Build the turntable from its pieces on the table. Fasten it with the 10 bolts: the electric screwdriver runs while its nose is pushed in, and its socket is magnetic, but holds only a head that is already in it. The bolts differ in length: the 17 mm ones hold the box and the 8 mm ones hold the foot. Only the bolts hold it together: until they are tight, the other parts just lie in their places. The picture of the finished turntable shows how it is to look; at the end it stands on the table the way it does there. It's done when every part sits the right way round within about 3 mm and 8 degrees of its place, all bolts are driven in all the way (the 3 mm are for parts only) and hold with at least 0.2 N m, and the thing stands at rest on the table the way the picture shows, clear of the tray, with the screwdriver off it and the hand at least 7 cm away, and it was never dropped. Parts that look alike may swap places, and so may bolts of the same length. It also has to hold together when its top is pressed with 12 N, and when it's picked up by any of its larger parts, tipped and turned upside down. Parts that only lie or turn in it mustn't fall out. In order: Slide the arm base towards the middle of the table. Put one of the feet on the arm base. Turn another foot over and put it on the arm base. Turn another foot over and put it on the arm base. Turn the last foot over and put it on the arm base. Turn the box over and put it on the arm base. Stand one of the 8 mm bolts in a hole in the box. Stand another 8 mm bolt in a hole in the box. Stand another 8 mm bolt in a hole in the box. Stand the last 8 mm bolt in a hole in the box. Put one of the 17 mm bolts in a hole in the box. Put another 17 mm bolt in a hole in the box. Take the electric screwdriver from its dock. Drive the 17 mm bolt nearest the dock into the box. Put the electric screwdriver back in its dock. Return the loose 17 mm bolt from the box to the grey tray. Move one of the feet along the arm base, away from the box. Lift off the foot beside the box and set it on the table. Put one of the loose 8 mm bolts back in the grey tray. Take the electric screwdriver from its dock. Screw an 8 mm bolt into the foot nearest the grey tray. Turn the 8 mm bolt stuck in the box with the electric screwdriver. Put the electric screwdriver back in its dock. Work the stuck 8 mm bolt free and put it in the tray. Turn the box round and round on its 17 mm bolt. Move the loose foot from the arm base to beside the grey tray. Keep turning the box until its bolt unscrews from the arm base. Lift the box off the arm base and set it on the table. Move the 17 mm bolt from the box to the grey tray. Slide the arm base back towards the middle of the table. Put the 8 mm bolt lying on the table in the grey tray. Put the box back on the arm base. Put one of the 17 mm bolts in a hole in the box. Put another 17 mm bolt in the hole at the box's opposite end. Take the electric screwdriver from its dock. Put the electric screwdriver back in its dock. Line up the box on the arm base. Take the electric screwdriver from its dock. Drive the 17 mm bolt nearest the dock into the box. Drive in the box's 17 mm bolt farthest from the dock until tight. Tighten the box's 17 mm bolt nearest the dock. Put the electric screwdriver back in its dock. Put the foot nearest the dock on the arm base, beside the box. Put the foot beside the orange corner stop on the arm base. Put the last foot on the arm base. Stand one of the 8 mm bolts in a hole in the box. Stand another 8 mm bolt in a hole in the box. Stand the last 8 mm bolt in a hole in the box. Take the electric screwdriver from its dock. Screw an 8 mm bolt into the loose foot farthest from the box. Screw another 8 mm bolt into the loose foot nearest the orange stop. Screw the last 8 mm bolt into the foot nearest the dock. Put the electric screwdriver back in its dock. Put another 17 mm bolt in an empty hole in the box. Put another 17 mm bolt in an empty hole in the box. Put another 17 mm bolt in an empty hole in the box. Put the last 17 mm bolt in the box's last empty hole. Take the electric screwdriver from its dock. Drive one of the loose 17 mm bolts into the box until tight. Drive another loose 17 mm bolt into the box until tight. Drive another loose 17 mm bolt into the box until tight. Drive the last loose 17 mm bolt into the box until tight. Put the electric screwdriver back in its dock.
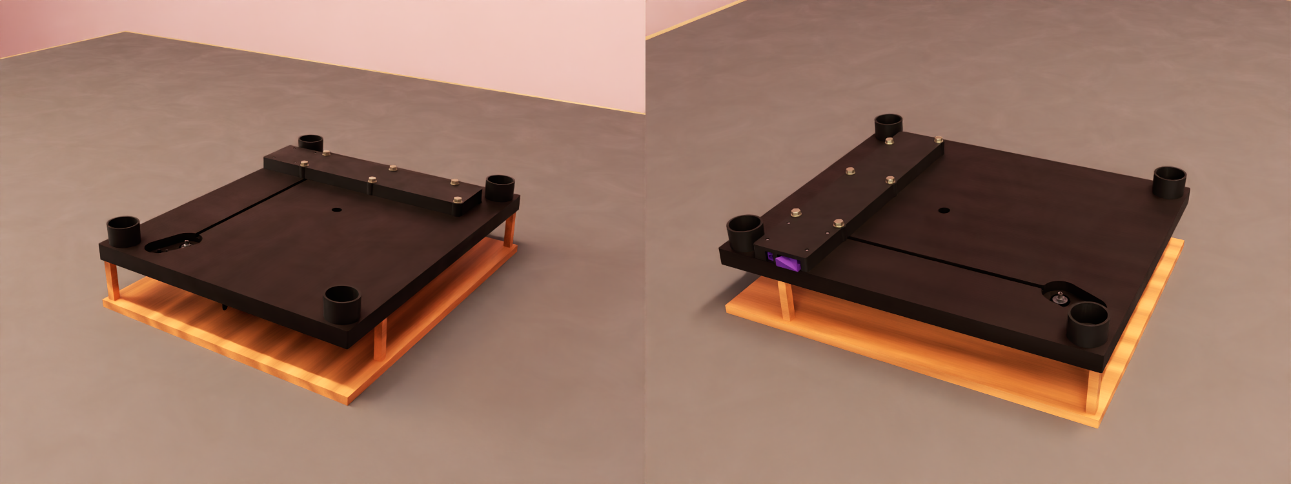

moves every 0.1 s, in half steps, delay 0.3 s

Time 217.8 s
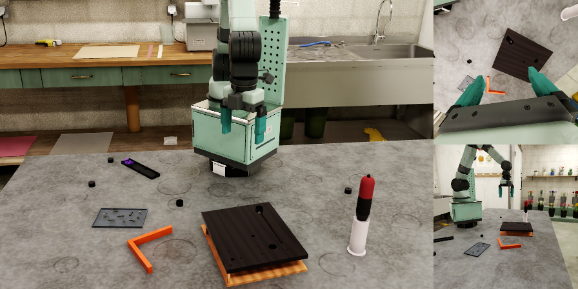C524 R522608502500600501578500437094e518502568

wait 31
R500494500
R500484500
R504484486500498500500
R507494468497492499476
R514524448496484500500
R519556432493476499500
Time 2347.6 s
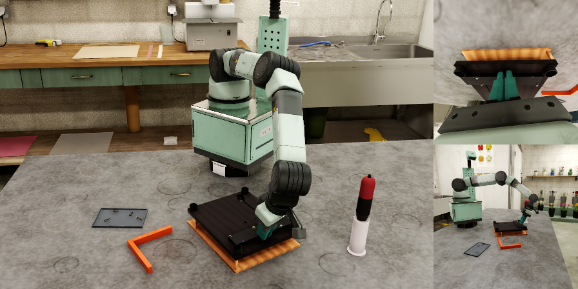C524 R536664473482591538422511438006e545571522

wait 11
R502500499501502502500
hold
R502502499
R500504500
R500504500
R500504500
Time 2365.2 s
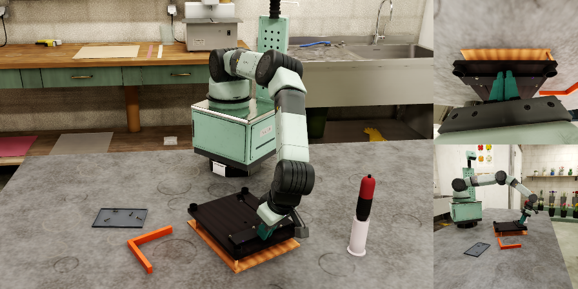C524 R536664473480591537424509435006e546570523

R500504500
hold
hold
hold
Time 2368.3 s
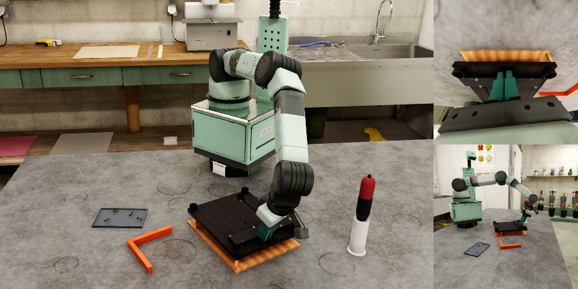C524 R536665473480591537424510435006e546571522

hold
hold
hold
hold
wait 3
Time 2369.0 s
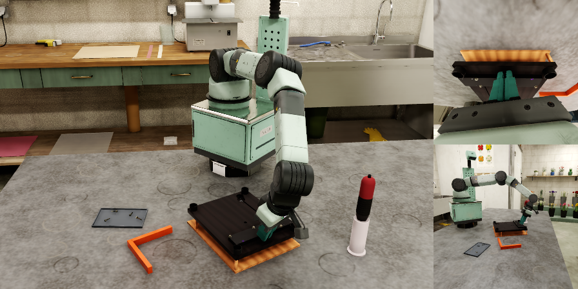C524 R536665473480591537424510435006e546571522

hold
hold
hold
hold
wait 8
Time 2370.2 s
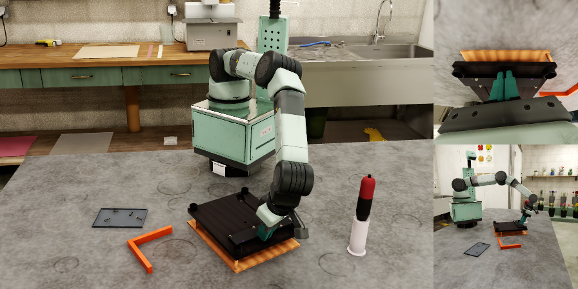C524 R536665473480591537424510435006e546571522

hold
hold
hold
hold
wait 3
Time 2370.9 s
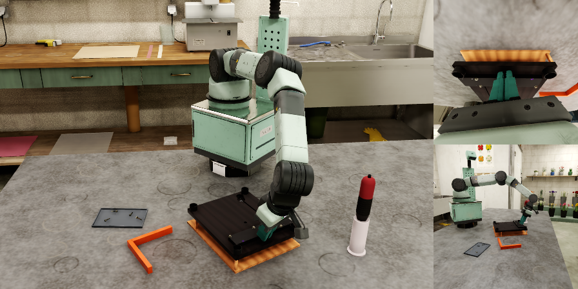C524 R536665473480591537424510435006e546571522

hold
hold
hold
hold
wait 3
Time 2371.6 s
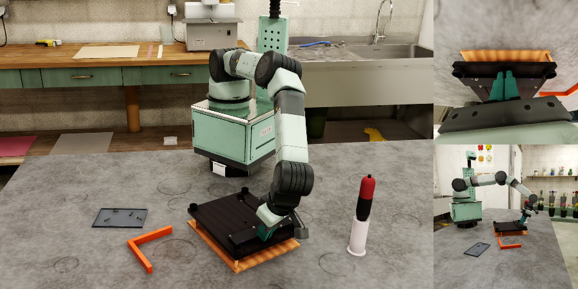C524 R536665473480591537424510435006e546571522

hold
hold
R500500500500500500514
R500500500500500500505
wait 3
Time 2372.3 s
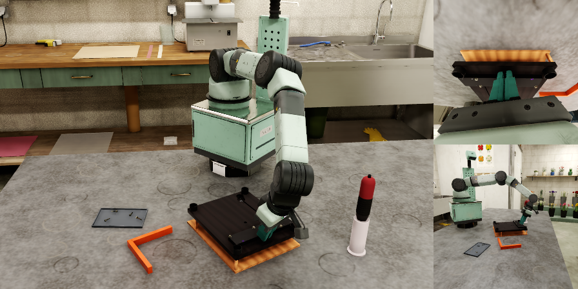C524 R536665473480591537424510435006e546571522

hold
hold
R500496500
R500492500
R500486500
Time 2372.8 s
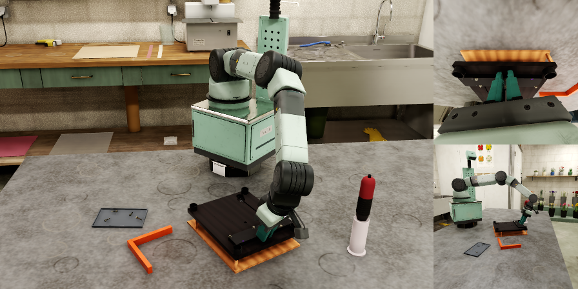C524 R536665473480591537424510435011e546571522

R500482500
R500478500
R500474500
R502460499501494497500
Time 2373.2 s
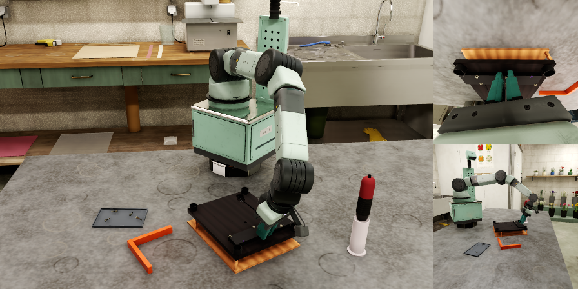C524 R536662473480591536424509435011e546569523

R504444500501486493540
R509422500500474488540
R513406499501460486540
R517394497499448482540
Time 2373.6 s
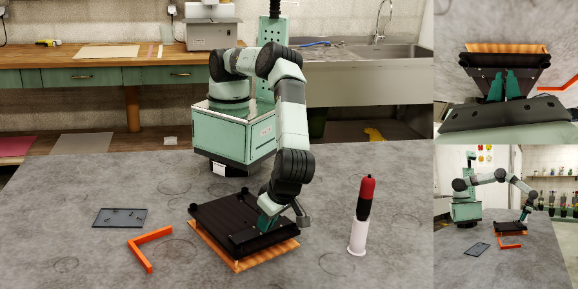C524 R536652473481592535429512430012e546562524

R517396497500442479528
R520398498499438478500
R527402499499432478500
R539412501500432479500
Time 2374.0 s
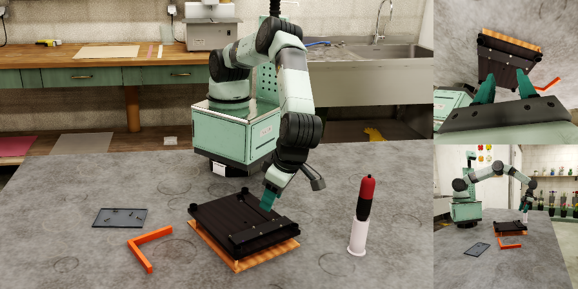C524 R539634472481594529457518412061e545545530

R552422503500430479500
R566438504498430480500
R576452505498430480500
R589468507497428483500
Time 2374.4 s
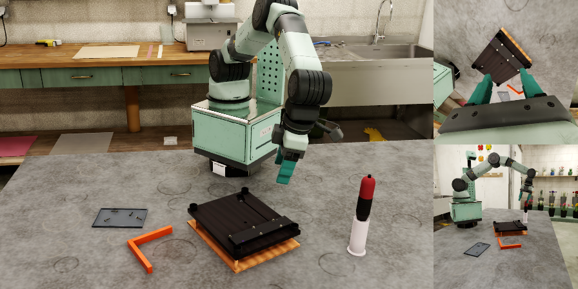C524 R547615472485597519507521402061e543532538

R593480507496428484500
R600492506496430484500
R604496506496430484500
R608504508495432487500
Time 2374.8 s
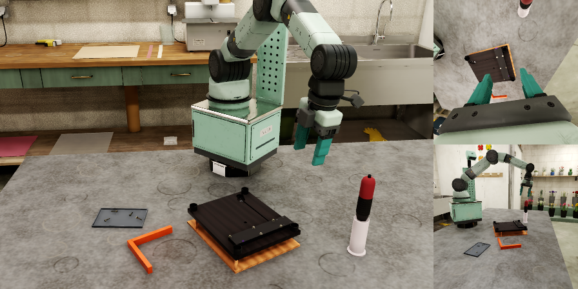C524 R564607474490599511556515418061e545528542

R604510510494436490500
R597526510495446491500
R580538508495458491500
R554546506497470495500
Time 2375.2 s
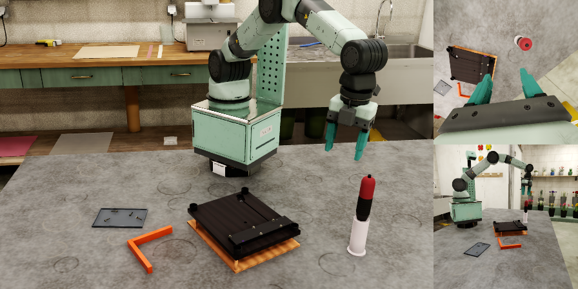C524 R586608475496600504589505455061e550530543

R533544502498480497500
R513528499
R504512500499498498500
hold
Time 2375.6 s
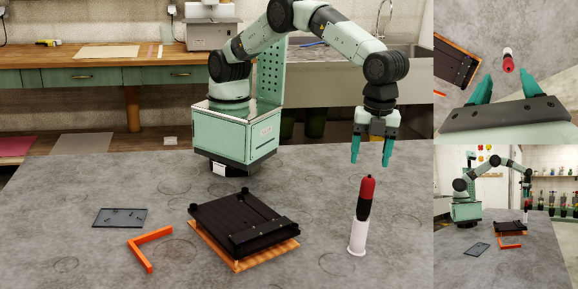C524 R599617476499600501598501478061e555535541

hold
hold
hold
hold
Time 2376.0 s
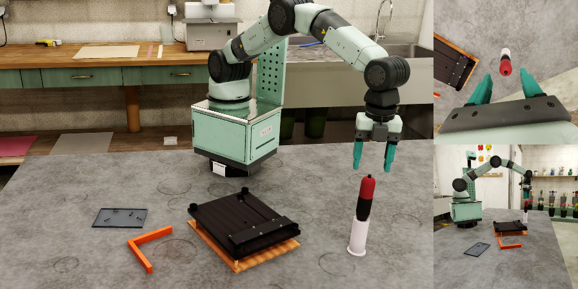C524 R599618476500600500598500478061e555536541

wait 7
R500502500500500500494
R500526500
R499556498
R499570498
R501568497
R502564499
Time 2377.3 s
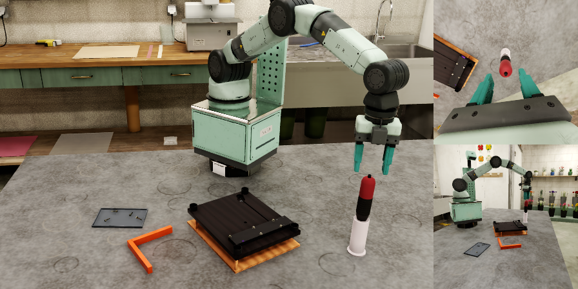C524 R599623476500600501598500478055e556538540

R500556500
R500550500
R500542500
R500528500
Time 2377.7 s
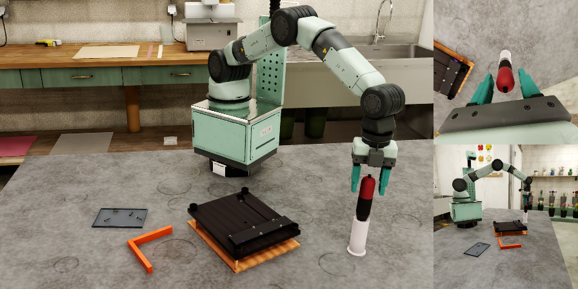C524 R599636476500600501598500478055e557544537

R500514500
hold
hold
R500498500500500500460
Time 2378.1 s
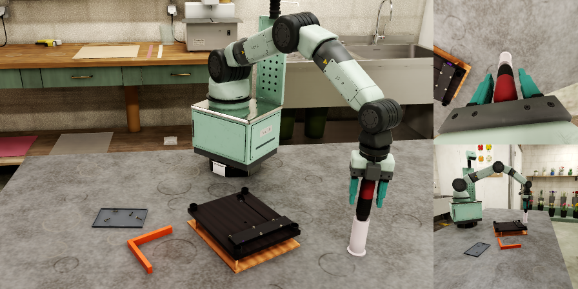C524 R599643476500600501598500478055e558547536

R500500500500500500460
R500500500500500500460
R500500500500500500460
R502500499500500500466
hold
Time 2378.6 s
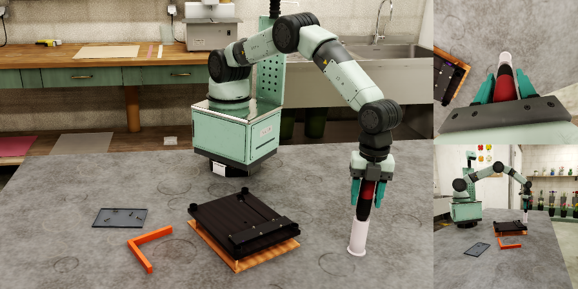C524 R599643476500600501598500478034e558547536

R502498499
R502494499
R502486499
R502468499
R500450500
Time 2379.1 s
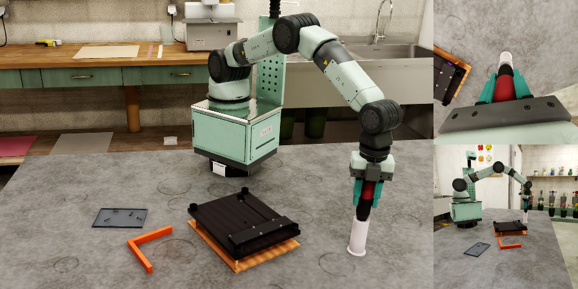C524 R599643476499600501598501478034e558547536

R500432500
R500422500
R500416500
R500418500
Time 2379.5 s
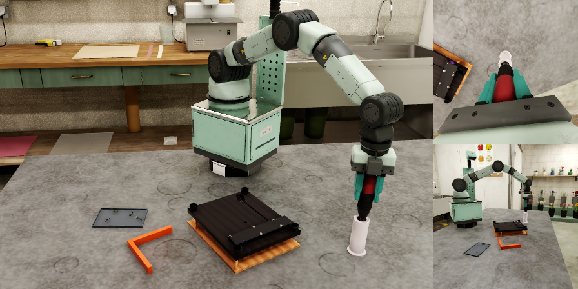C524 R599636476500600501598500478034e557542538

R500428500
R500438500
R500458500
R500474500
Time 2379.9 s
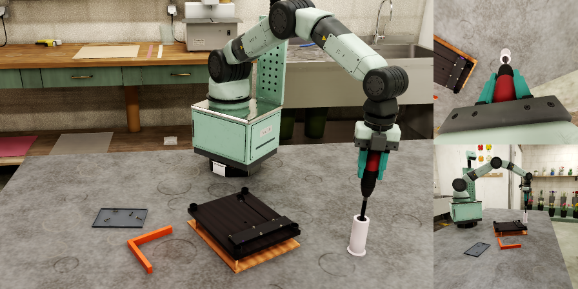C524 R599617476500600501598500478034e555536541

R500490500
hold
hold
hold
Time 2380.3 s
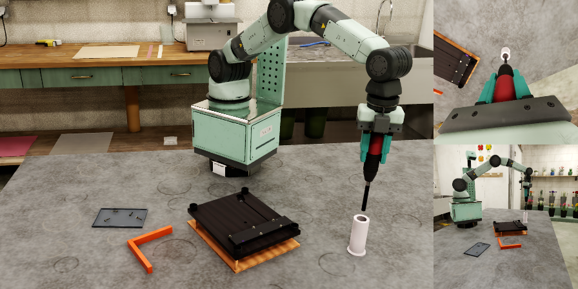C524 R599612476500600501598500478034e555534542

hold
hold
hold
R500496500
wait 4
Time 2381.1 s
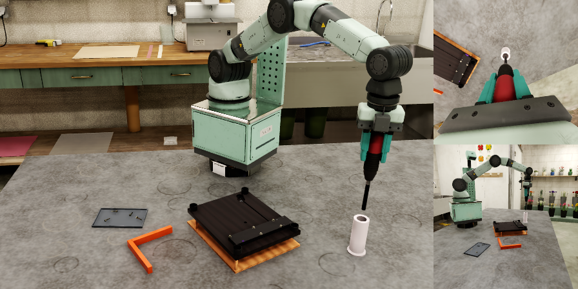C524 R599611476500600501598500478034e555534542

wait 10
R500494500
R500488500
R489484501500498500500
R470486508
R443496514500494500500
R422512521500490500500
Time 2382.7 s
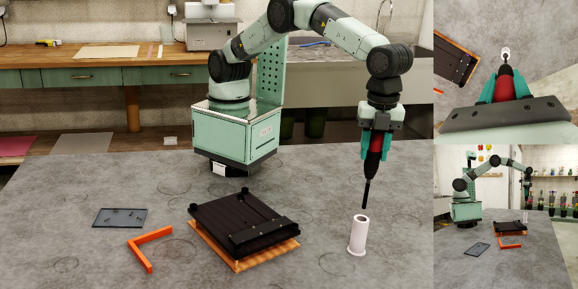C524 R597610476500600501598500479034e554533542

R405522523500486500500
R401526528500484500500
R401526528500484500500
R398526527498484501500
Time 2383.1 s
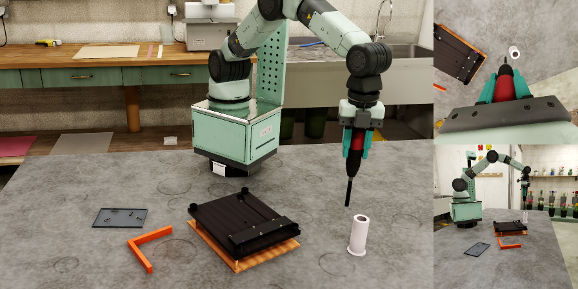C524 R584612480500600500599500485034e545524546

R400526526498482501500
R397526526500482500500
R406526525501486502500
R416526522501490502500
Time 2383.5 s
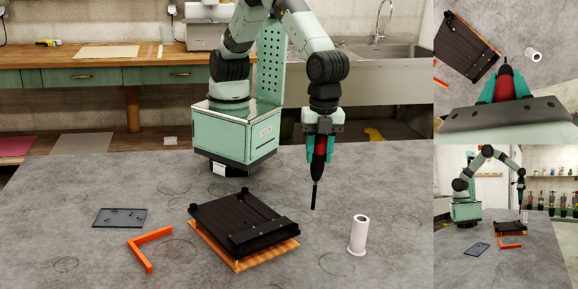C524 R563618485500600499600500497034e534516550

R439526518500492500500
R464528509500496500500
R484524504
hold
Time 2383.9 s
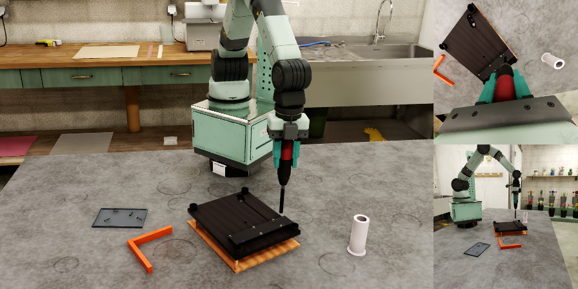C524 R545624490501600499600500506034e526514551

hold
hold
R500498500
hold
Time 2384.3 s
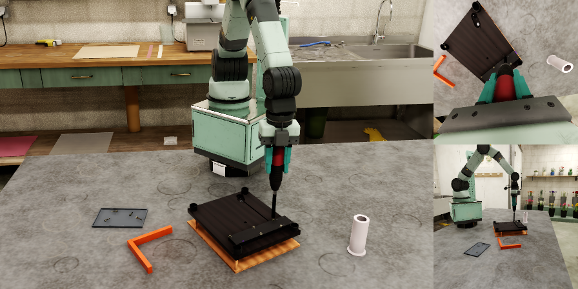C524 R544627491500600499600500506034e525515550

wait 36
R499498498
R502498495
R501498493503500501500
R503502496
R502504499
R500506500
hold
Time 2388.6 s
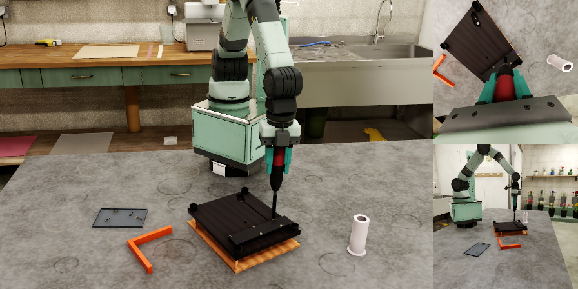C524 R544627490500600501600500506034e525515549

hold
R500498500
hold
hold
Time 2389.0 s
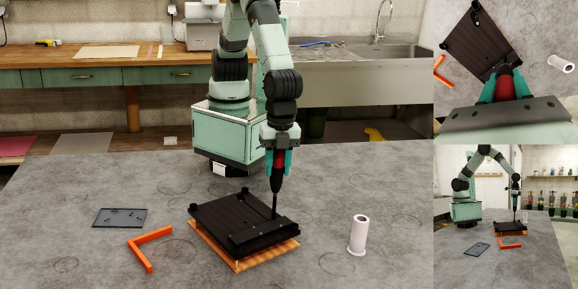C524 R544628490500600501600500506034e525516548

hold
hold
hold
hold
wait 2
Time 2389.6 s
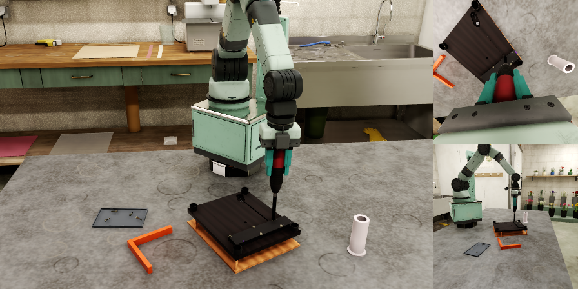C524 R544628490500600501600500506034e525516548

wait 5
R500500500
hold
hold
hold
hold
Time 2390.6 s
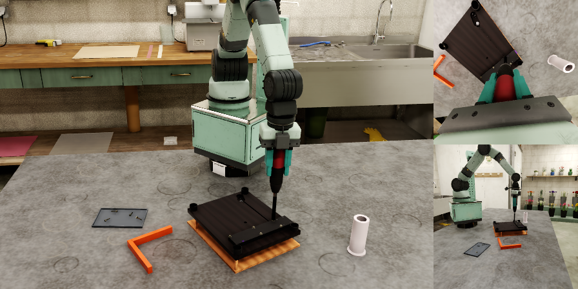C524 R544629489500600500600500506034e525516548

hold
hold
hold
hold
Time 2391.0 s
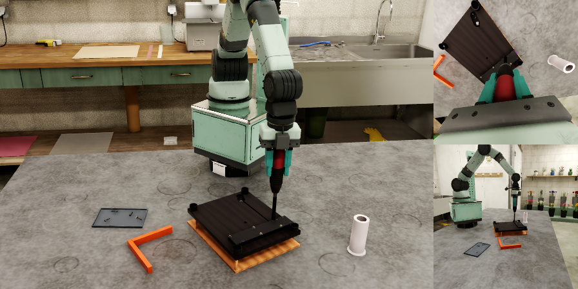C524 R544629490500600500600500506034e525516548

hold
hold
hold
hold
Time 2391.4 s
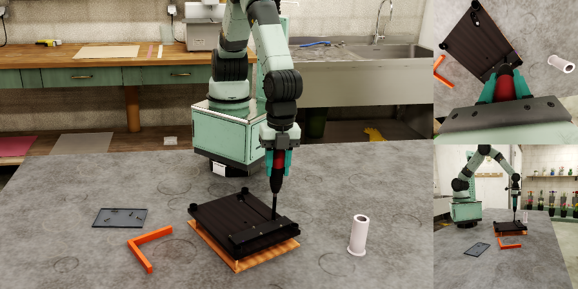C524 R544629490500600501600500506034e525516548

hold
hold
hold
R500500500
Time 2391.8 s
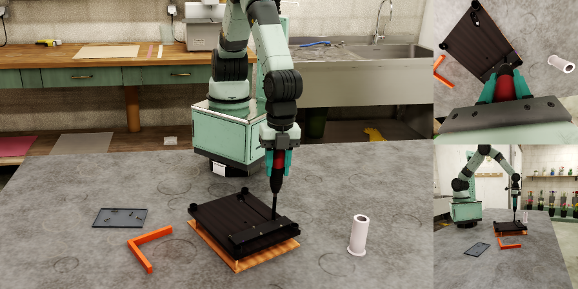C524 R544629490500600500600500506034e525516548

hold
hold
hold
hold
